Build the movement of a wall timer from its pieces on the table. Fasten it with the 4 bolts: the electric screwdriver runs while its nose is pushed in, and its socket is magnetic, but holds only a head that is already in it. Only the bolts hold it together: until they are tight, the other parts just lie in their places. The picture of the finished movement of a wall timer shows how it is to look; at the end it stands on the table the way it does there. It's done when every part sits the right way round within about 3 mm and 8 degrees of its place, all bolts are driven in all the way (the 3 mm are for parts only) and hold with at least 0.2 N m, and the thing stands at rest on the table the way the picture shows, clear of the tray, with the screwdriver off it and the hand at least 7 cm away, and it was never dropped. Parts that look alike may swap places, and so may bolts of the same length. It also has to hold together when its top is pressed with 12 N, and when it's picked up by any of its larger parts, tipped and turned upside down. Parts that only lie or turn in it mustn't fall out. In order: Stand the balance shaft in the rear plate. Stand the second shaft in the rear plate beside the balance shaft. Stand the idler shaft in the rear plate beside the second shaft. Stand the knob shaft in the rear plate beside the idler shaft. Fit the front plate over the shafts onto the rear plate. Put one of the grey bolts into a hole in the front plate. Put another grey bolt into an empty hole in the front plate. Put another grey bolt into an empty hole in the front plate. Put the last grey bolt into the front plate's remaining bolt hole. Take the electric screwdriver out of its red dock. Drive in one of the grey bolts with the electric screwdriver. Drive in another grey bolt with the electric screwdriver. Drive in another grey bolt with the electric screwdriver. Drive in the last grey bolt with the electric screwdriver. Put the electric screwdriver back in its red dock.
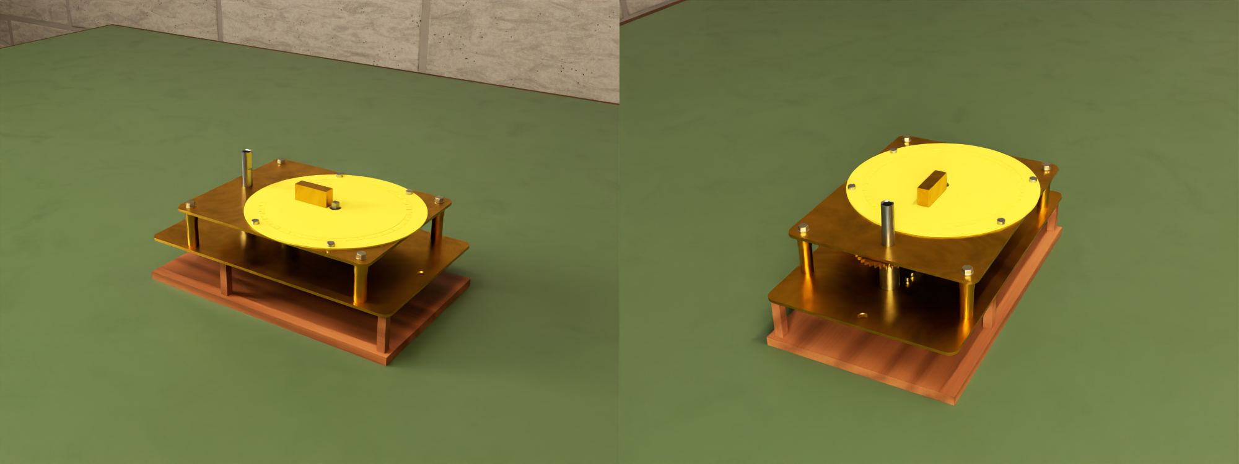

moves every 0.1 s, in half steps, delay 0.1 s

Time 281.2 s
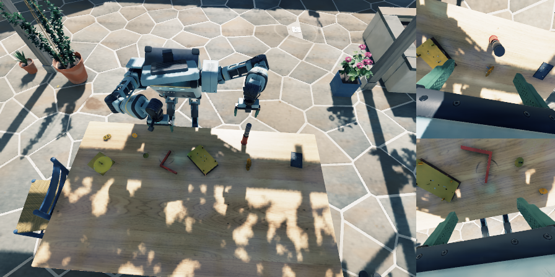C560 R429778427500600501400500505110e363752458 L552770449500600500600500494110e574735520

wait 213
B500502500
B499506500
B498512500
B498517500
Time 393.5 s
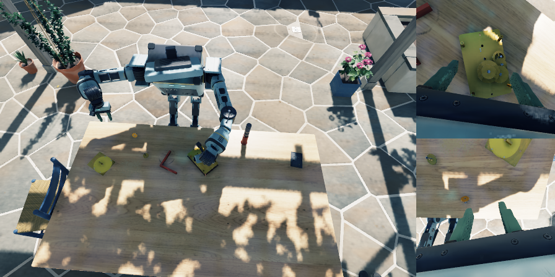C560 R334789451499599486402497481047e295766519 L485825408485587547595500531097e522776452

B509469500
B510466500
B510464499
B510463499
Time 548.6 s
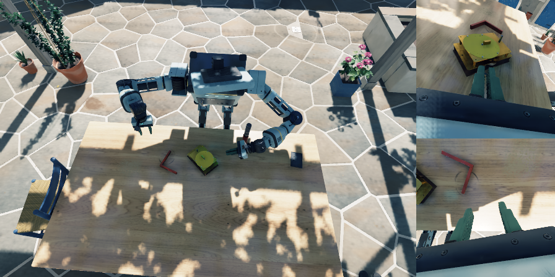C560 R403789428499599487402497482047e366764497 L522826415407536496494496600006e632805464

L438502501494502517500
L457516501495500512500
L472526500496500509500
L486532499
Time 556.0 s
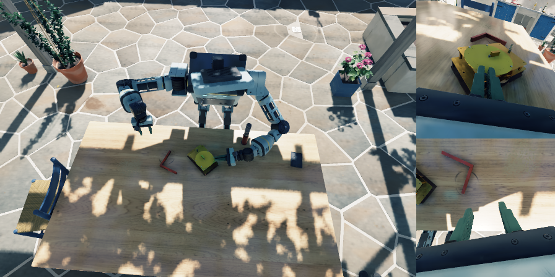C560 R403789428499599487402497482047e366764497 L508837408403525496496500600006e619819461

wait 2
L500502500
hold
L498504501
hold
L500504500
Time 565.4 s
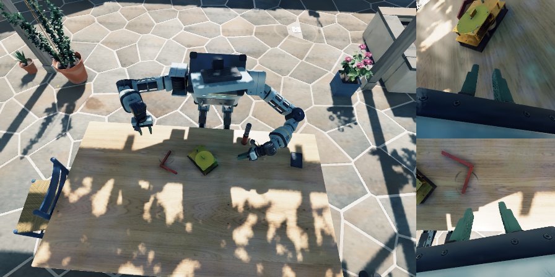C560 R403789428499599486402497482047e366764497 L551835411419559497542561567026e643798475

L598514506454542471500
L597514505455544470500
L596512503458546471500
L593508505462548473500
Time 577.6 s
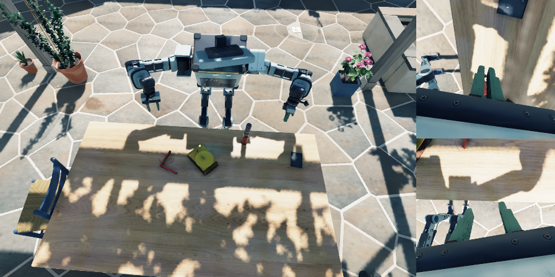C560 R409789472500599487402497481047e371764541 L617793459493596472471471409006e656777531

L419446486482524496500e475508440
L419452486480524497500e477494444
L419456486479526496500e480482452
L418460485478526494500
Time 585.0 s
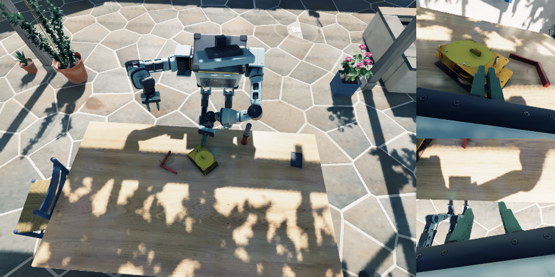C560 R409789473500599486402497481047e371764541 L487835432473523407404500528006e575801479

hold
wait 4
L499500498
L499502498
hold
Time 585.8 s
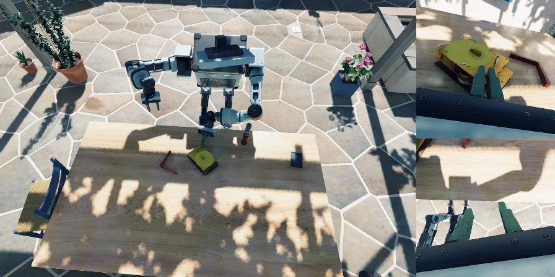C560 R409789472500599486402497481047e371764541 L487835432473524407404500528006e575801479

hold
L502502499
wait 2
L500502500
hold
L498500501
hold
L497500499
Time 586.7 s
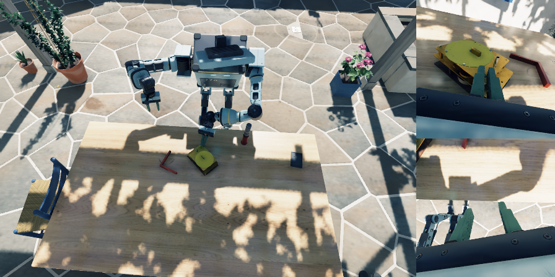C560 R409789472500599487402497481047e371764541 L487836432473524407404500528006e575801479

hold
L499502498
hold
L502502499
hold
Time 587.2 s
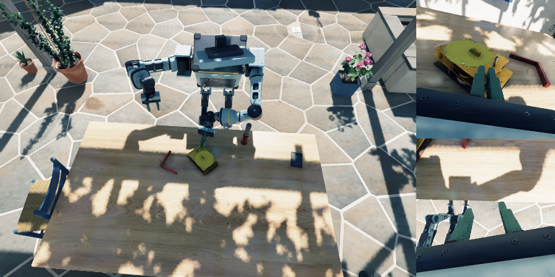C560 R409789472500599486402497481047e371764541 L486835432473524407404500528006e575801479

hold
hold
hold
L501502502
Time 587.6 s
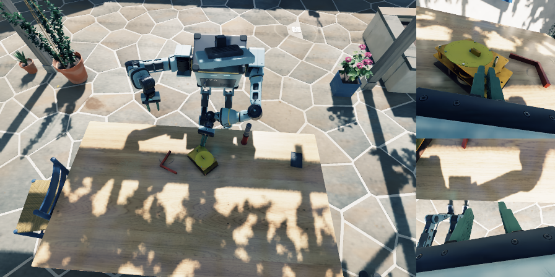C560 R409789472500599486402497481047e371764541 L487835432473524407404500528006e575801479

L501504502
hold
hold
hold
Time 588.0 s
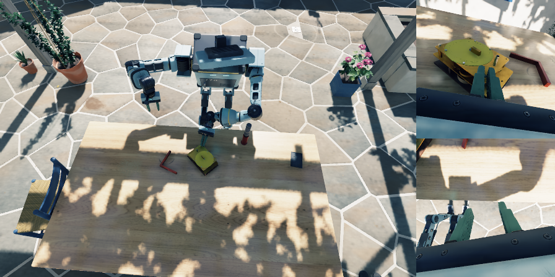C560 R409789472500599487402497481047e371764541 L487836432473524407404500528006e575802480

hold
hold
hold
L499502498
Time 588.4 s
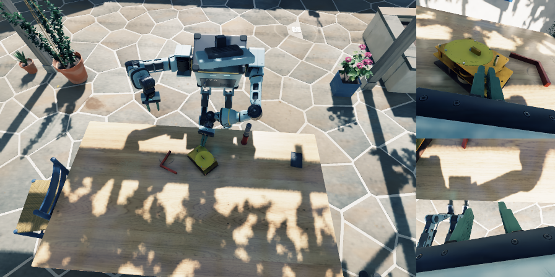C560 R409789472500599486402497481047e371764541 L487836432473524407404500528006e575802480

hold
L502502499
L502504499
hold
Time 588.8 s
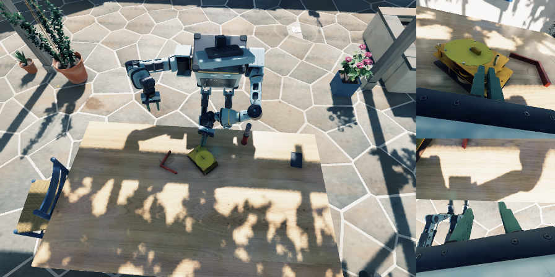C560 R409789472500599486402497481047e371764541 L487836432473524407404500528006e575802480

L502504499
L501504497
hold
L500500500
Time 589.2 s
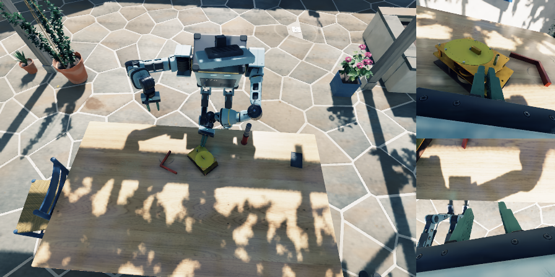C560 R409789473500599486402497481047e371764541 L487837432473524407404500528006e575802480

hold
hold
hold
hold
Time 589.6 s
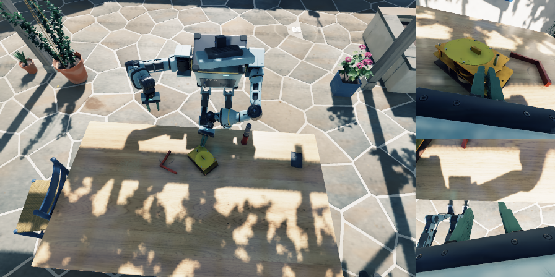C560 R409789472500599487402497481047e371764541 L487837432473524407404500528006e575802480

hold
L502500499500500500514
L502500499500500500508
hold
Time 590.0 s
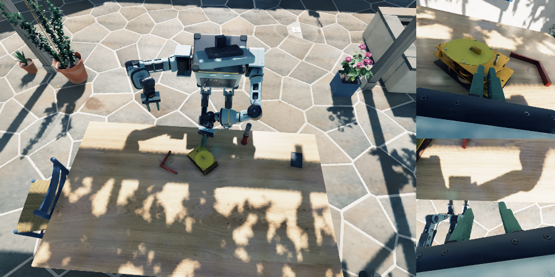C560 R409789472500599487402497481047e371764541 L487837432473524407404500528019e575802480

hold
hold
hold
hold
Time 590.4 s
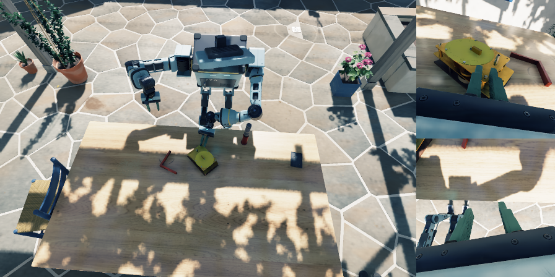C560 R409789472500599487402497481047e371764541 L487837432473524407404500528014e575802480

hold
hold
hold
L499500503
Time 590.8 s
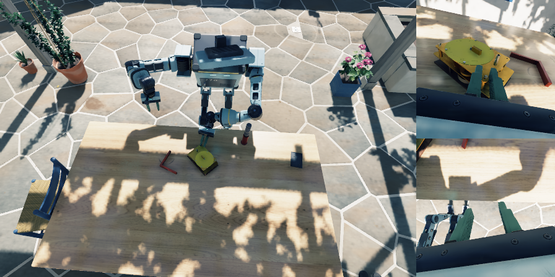C560 R409789472500599487402497481047e371764541 L487837432473524407404500528014e575802480

L500498504
L501494511
L505490513500500500516
L506482515
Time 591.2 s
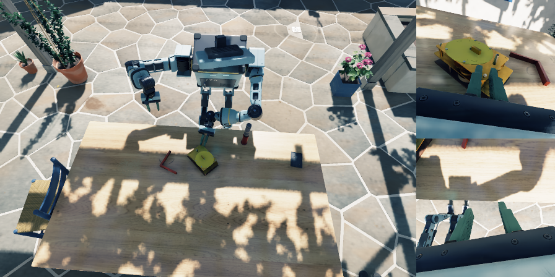C560 R409789472500599487402497481047e371764541 L487835434473524407404500528019e576802480

L506472515
L504472511
L503480505
L502490503
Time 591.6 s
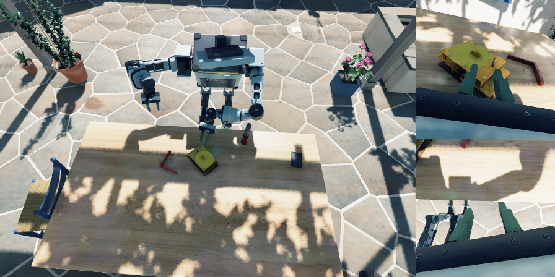C560 R409789472500599486402497481047e371764541 L488830437473524407404500528030e577800479

hold
L500500500
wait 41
L503496501
L508486502502500499500
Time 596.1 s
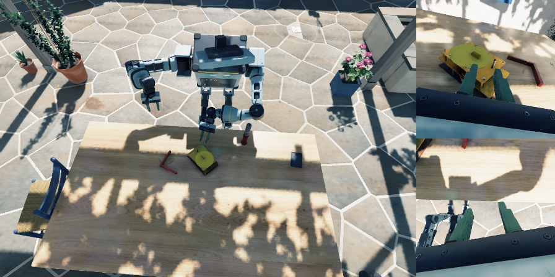C560 R409789472500599487402497481047e371764541 L489830437473524407404500528030e578800479

L518470504505500497500
L530452504508500498500
L542440506512500498500
L552434510514500497500
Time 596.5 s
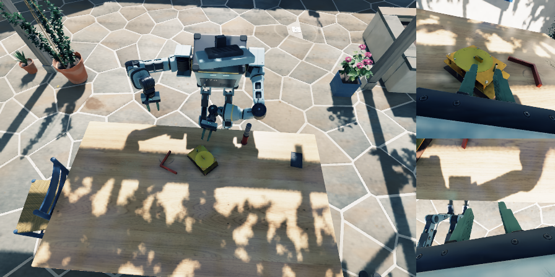C560 R409789472500599486402497481047e371764541 L493822438473528408404500528030e585794477

L559432510515500494500e556444493
L562434508517498493500
L567436508519498494500
L572440510522500494500
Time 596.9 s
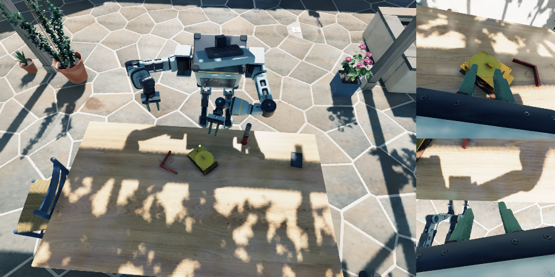C560 R409789472500599486402497481047e371764541 L506808440475540412404501528030e598782477

L573444511519500494500
L566452511519498494500
L564456512519498494500
L569458516521500493500
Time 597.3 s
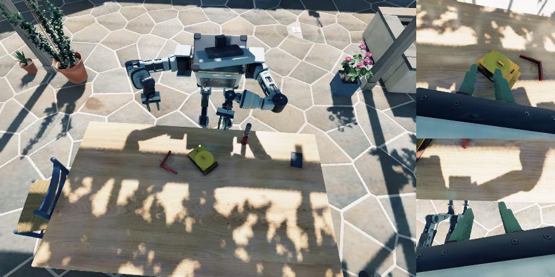C560 R409789472500599486402497481047e371764541 L521796443477554419404501527030e611773480

L577458518521500493500
L582458518524498493500
L585460516526498492500
L590462516526500492500
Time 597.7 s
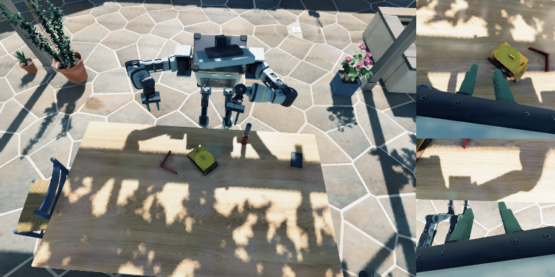C560 R409789472500599486402497481047e371764541 L538787447481568429404501527030e625765489

L592468517526500492500
L595472517525500491500
L592478517525500491500e553480553
L588482517524498493500
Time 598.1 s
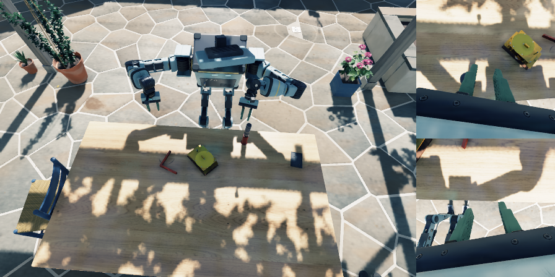C560 R409789472500599486402497481047e371764541 L558781451485580442404502528030e638761500

L588488517526498492500
L592496517525500491500
L593502518525500491500
L593510518526498492500
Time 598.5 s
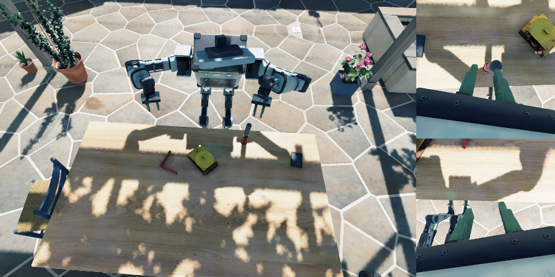C560 R409789472500599487402497481047e371764541 L577779455490590458404502528030e646761511

L588514517526498492500
L584518514525500491500
L580526515523500492500
L574534518519498494500
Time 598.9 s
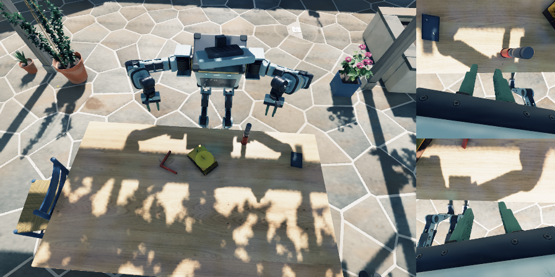C560 R409789472500599486402497481047e371764541 L596782459496597475404503528030e651763519

L562534516515498494500
L543526510510500494500
L523516503
L507506501502500499500
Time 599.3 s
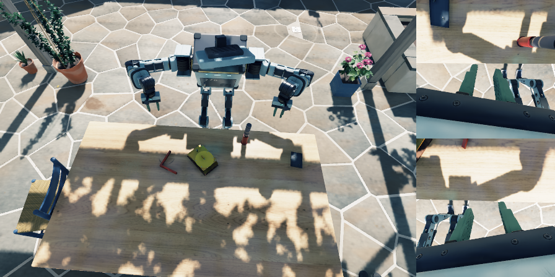C560 R409789472500599486402497481047e371764541 L608788462499599485404503528030e654765524

hold
L500500500
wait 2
B500502500
B500505500
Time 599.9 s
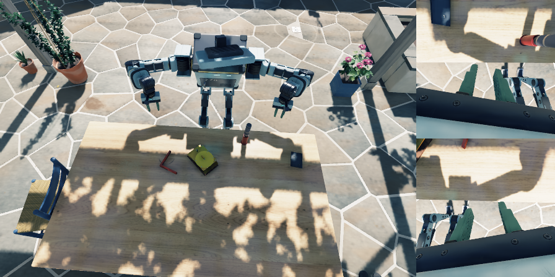C560 R409789472500599487402497481047e371764541 L608789462499599486404503528030e654765524

B501507500
B501510500
B501512500
B501515500
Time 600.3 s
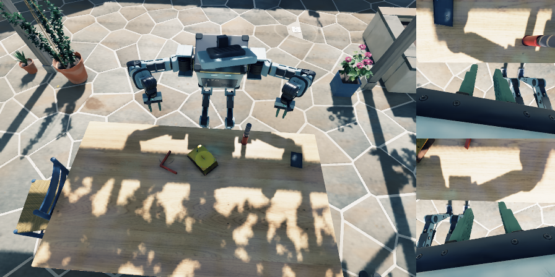C560 R413789472500599487402497481047e375764540 L612789461499599486404503528030e658765523

B502517500
B502519500
B502521500
B502523500
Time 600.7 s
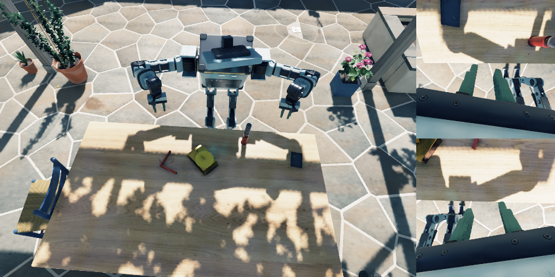C560 R421789471500599487402497481047e383764539 L620789460499599486404503528030e666765522

B502526500
B502528500
B503529500
B503531500
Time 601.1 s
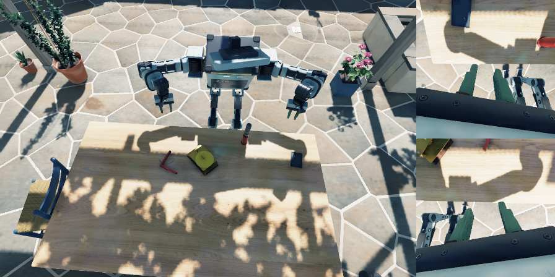C560 R433789469500599486402497481047e395764538 L632789458499599486404503528030e678765520

B503533500
B503534501
B503535501
B503536500
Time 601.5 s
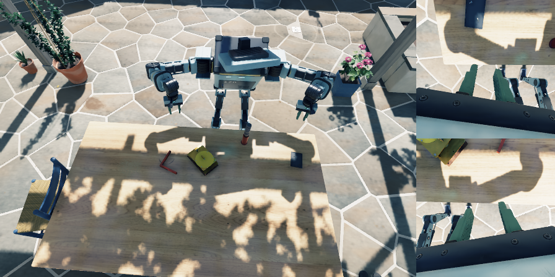C560 R447789467500599486402497480047e409764535 L647789456499599486404503527030e692765519

B503538500
B503539500
B504539500
B504540500
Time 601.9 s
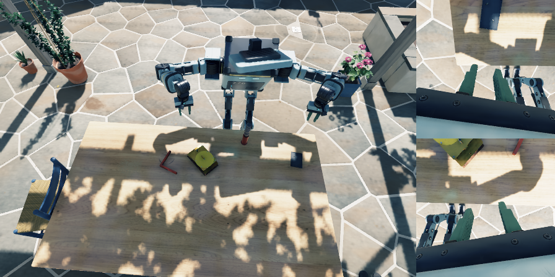C560 R464789465500599486402497481047e426764533 L663789454499599486404503528030e709765516

B504540500
B503541500
B503541500
B504541500
